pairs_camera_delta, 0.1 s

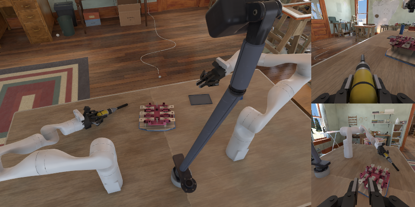R 258 -113 1146, -84 51 -16, -49 -62 62, 18. L -329 66 1248, 70 -31 65, 70 50 -51, 36. Camera 989, -1 -70 -71

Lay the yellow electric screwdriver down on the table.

R: position x=+0 y=+0 z=+0 | L: position x=-1 y=+13 z=+12 rotation rx=-0.9 ry=-0.8 rz=+0.6 grip=-36
